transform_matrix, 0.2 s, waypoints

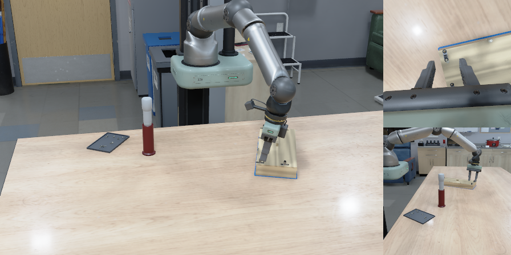R 691 75 75, -11 -15 -98, -88 47 3, 44. Base. Camera 2040 -420 771, -90 17 -39, 19 98 0
matrix: -0.461 -0.880 -0.112 0.691 -0.868 0.474 -0.152 0.075 0.187 0.027 -0.982 0.075; gripper: 0.044
base: 0.000 0.000 0.000

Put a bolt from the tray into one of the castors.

matrix: -0.427 -0.899 -0.099 0.676 -0.886 0.438 -0.150 0.050 0.178 0.023 -0.984 0.104; gripper: 0.064
